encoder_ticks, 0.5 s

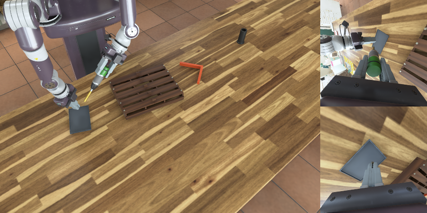R joints 19 81 -26 132 -94 -13 33, 344 -233 70, -5 26 -97, -65 73 22, 2. L joints -22 9 70 84 99 40 -76, 354 -80 215, 7 -71 -70, 10 71 -70, 33. Torso joints 805. Base. Camera 1205 -315 1022, -54 34 -77, 52 85 1
2263,2965,1747,3554,979,1899,2428,2,1800,2146,2849,3004,3179,2502,1188,33,805,0,0,2048

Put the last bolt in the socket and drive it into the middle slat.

2322,2918,1841,3498,929,1785,3019,0,1801,2134,2841,3017,3171,2502,1199,0,798,0,0,2048
